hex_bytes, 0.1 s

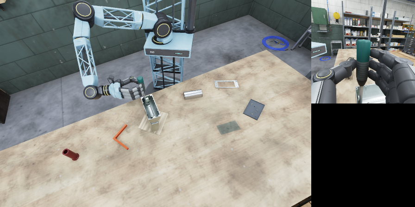R -156 651 581, 99 -2 10, 10 0 -99, 25, tips 0 -26 176, 30 22 178, 0 22 178, -30 22 178. Base. Camera 970, -8 82 56, 100 10 0

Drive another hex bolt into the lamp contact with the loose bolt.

800800800800800800EE8800800800800800800800800800800800800800800800
